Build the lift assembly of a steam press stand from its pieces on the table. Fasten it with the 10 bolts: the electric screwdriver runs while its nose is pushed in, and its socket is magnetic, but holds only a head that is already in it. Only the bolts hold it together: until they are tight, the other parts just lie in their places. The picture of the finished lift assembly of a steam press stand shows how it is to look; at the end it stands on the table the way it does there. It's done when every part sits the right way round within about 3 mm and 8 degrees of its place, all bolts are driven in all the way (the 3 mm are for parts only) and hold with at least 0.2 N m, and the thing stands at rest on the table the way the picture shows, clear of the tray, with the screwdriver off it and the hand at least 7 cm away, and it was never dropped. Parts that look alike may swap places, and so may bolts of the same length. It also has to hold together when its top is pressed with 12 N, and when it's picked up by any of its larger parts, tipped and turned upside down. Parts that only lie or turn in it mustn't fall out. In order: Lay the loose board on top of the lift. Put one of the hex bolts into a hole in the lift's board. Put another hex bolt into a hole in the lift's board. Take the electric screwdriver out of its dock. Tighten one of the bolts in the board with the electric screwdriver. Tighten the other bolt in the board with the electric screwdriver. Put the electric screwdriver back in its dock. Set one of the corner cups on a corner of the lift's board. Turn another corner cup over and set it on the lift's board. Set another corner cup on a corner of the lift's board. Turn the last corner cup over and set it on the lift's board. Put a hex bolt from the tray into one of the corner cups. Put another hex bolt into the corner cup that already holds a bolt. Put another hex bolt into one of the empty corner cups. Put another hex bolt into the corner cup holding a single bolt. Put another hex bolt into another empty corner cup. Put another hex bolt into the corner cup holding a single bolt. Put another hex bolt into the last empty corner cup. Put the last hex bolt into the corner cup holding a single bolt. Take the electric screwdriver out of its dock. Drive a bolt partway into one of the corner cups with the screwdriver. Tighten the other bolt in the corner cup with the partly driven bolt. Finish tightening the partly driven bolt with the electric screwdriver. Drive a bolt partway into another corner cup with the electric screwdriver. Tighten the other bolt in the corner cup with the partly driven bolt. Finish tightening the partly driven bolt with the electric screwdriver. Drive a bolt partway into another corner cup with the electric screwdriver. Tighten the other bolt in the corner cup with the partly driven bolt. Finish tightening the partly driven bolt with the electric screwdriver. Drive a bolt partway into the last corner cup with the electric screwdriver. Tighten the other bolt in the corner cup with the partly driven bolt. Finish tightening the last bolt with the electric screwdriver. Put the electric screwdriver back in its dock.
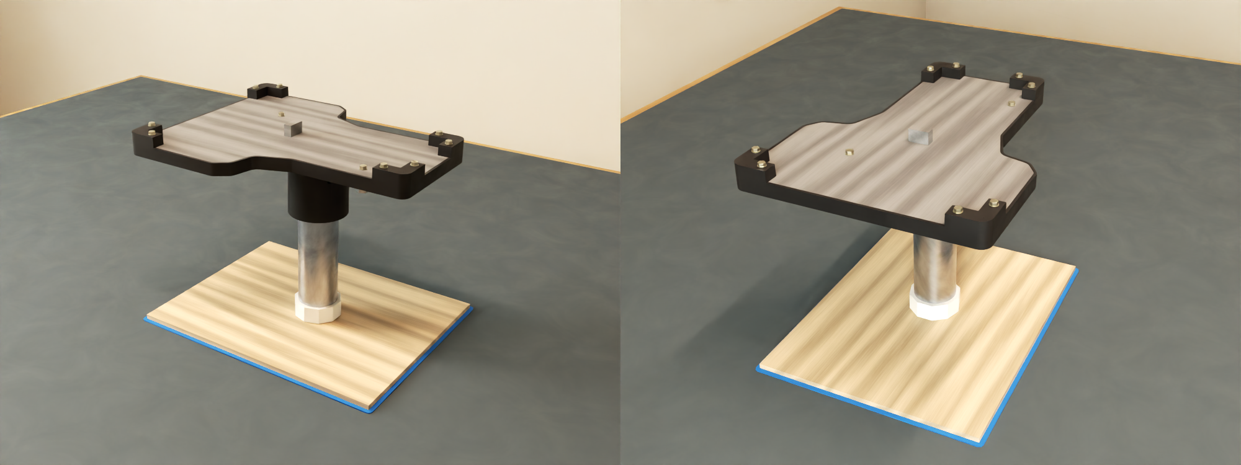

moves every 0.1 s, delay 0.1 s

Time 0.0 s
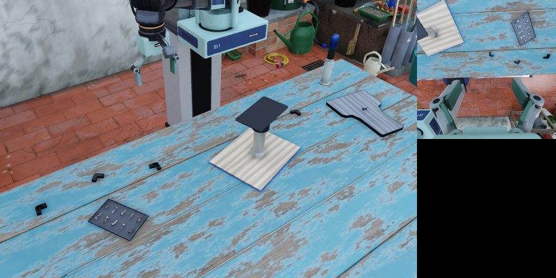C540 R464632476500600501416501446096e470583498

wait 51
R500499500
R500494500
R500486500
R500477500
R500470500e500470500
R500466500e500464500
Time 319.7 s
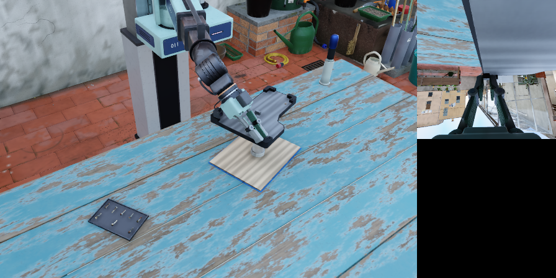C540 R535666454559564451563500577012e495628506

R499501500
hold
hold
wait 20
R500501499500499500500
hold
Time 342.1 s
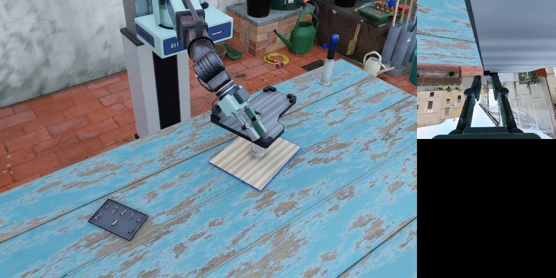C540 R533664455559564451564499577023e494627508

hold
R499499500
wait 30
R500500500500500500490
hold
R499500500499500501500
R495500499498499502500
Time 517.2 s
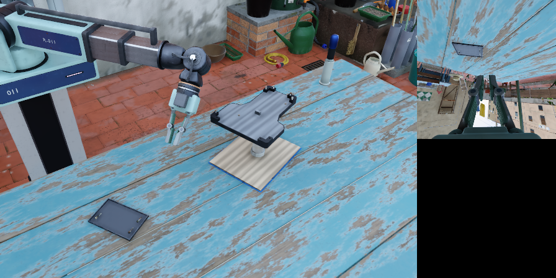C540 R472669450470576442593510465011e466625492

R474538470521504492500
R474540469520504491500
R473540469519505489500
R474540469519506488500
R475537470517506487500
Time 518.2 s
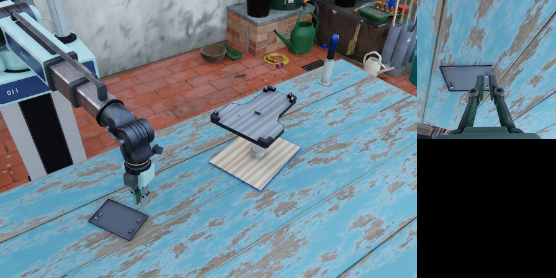C540 R450702424495600495590502456011e435642445

hold
hold
R500500500
hold
hold
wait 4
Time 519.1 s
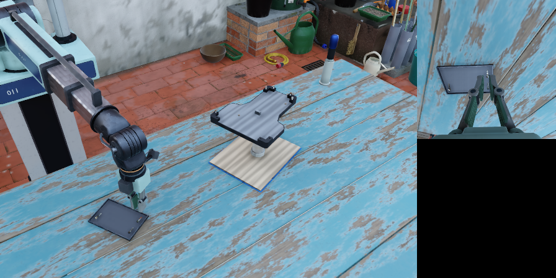C540 R449704423498600498589501455011e433643442

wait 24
R500501499
R499502497500501500500
R498506494
R497511492500501500500
R496516488500501500500
R495519487
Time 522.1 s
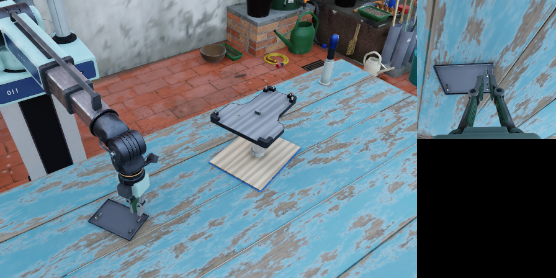C540 R448707421498600498589501454011e432645441

R495518488500501500500
R496514492
R499509496499501500500
R500506499
R500504501
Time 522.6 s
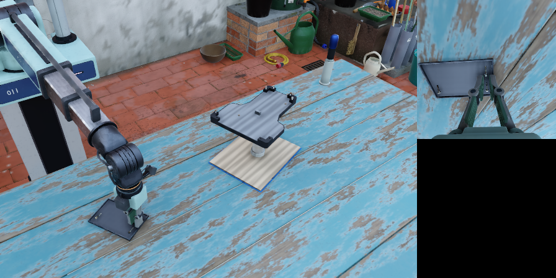C540 R446714417498600498588501453011e431651436

hold
R499500501500501500500
R499500501500504500500
R498500502500509500500
R497500502500513500500
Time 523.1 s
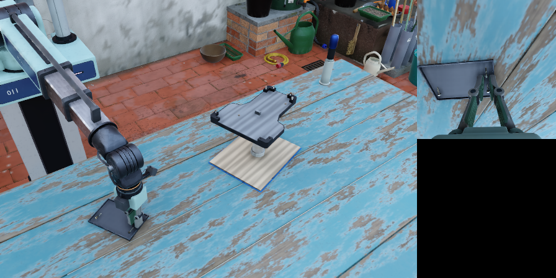C540 R446714417498600497586501450011e431652437

R496500502501515500500
R496500502501514500500
R497500502500510500500
R498500501500506500500
R500500501
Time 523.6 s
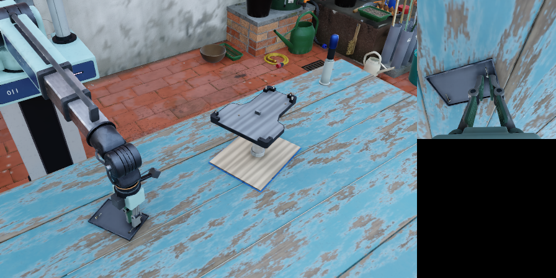C540 R445714418497600498575501434011e430652437

R500501501
R500502501
R500503500
hold
hold
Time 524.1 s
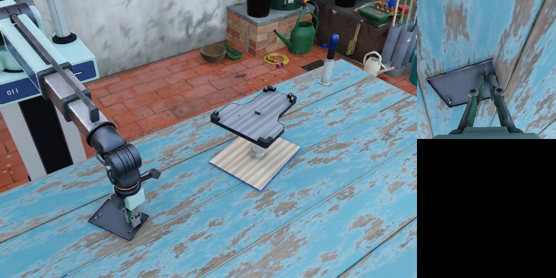C540 R445715419497600498574501433011e430652438

R500501500
hold
hold
hold
hold
hold
hold
hold
hold
hold
R501501500
hold
hold
hold
R500501500
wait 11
R500501500500499500500
R501500500500495500500
R501500500500491500500
R501500500500489500500
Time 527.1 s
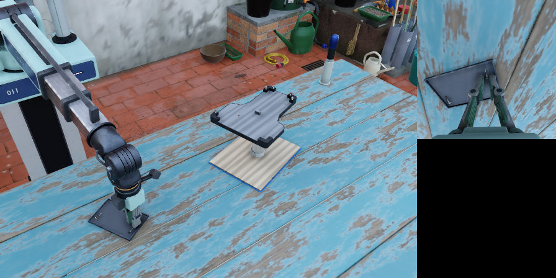C540 R445715418498600498575501434011e430652438

R501501500500489500500
R500502501500492500500
R500502501
hold
hold
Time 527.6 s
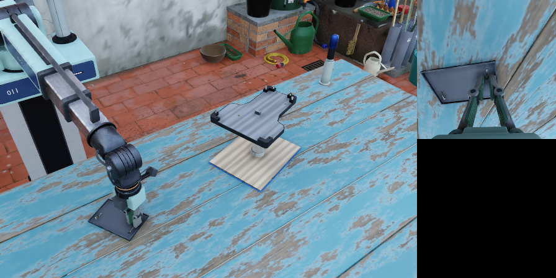C540 R445715418498600498584501445011e430652438

hold
hold
hold
hold
hold
hold
R500502500
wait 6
R500502500500500500489
hold
hold
hold
hold
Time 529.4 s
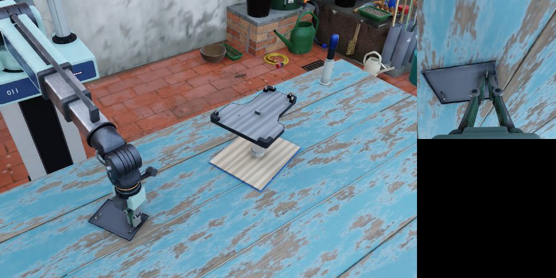C540 R445715418498600498584501446006e430652438

hold
R500500499
R499495497
R496488495
R492482489
R487480482
R487483481
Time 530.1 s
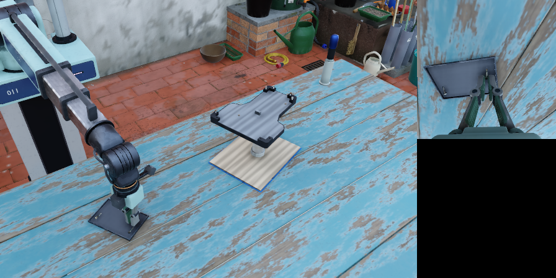C540 R444712417498600498584501446006e429649436

R491489486
hold
R499499497
hold
hold
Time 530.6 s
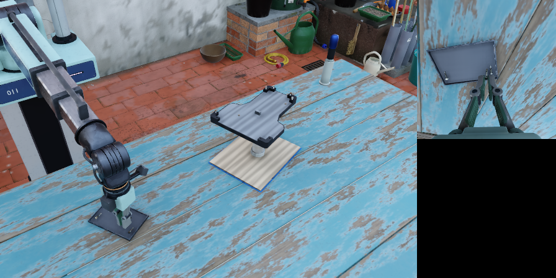C540 R440707411498600498584501445006e426645432

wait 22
R501500501500501500500
R502499502500503500500
R504498504501506499500
R507495506503510497500
R510493510505514496500
R512491512507517495500
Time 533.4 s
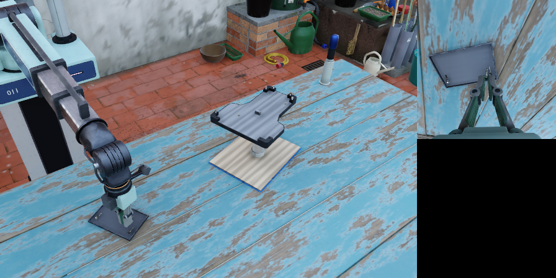C540 R442706412499600500580500440006e426645432

R513490514508519495500
R513490515508520495500
R514490516509520496500
R514490516510520496500
R515490515510520497500
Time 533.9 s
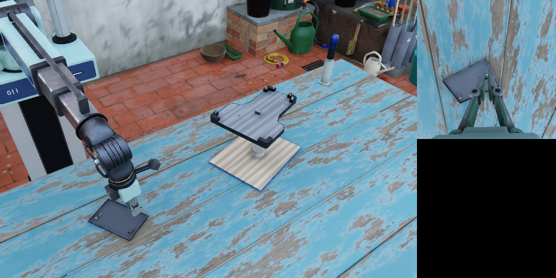C540 R448702419508599510559503419006e427641432

R515490514510520497500
R515490514511520498500
R514489515512519498500
R514488514512519499500
R513487515512519499500
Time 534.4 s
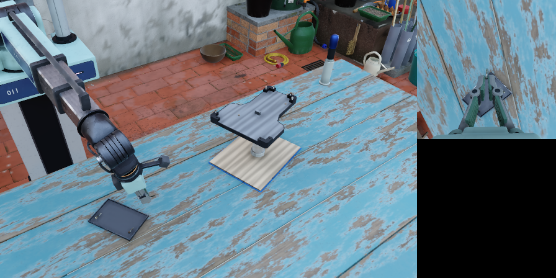C540 R454697426517596522531516406006e429639432

R514487515513519500500
R514487515514518500500
R515487515514518501500
R515488515514518501500
R515488516514517502500
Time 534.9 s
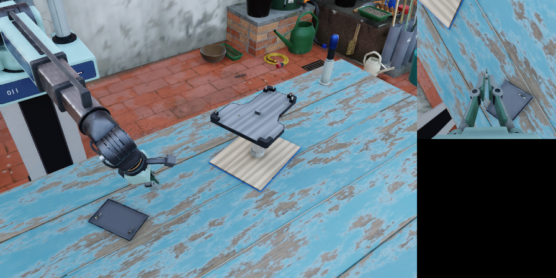C540 R461691433526590535502536407006e430637432

R515489515515517503500
R515488514516516503500
R515488514516516504500
R515487514516515504500
R515487515516515505500
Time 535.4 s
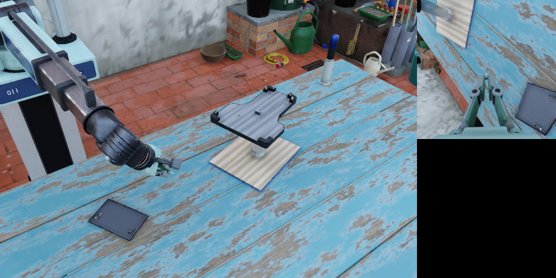C540 R468685440533582547476556420006e433636432

R515487515517514505500
R515488516517513506500
R516489516518513507500
R516488517518512508500
R516488516518512508500
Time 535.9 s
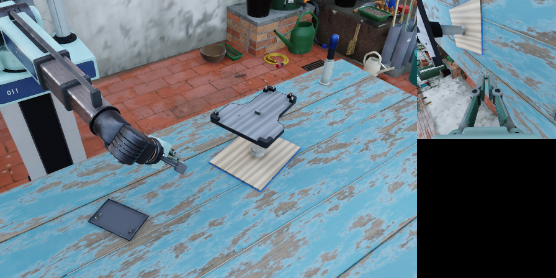C540 R476679447538571560455570445006e437636431

R516487516518511508500
R516487516518510509500
R516486516518509509500
R516487516518509510500
R516487515518508511500
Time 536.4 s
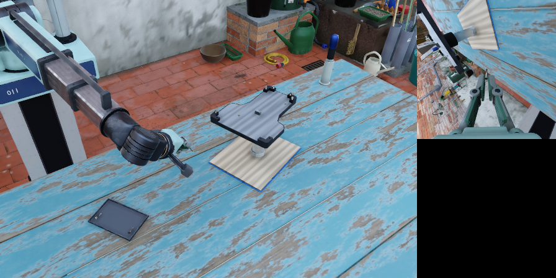C540 R483673454540558571438574475006e443638432

R515487515519507511500
R514486515519506511500
R514486515518506512500
R515486516518505513500
R515486516518504513500
